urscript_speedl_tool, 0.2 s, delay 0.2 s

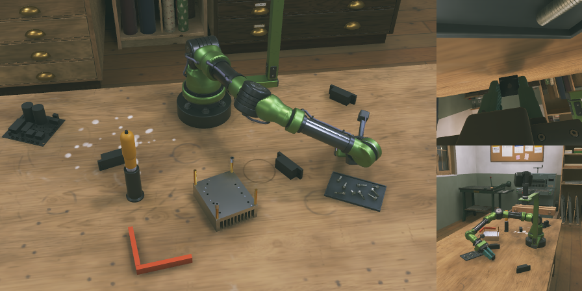R 363 1041 1193, -2 58 82, -100 -1 -2, 28. Camera 1070, 0 66 75, 100 0 0

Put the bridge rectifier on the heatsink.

speedl(in_tool([-0.042, 0.001, -0.022, 0.00, 0.55, -0.01]), a=5)
rq_move(214)
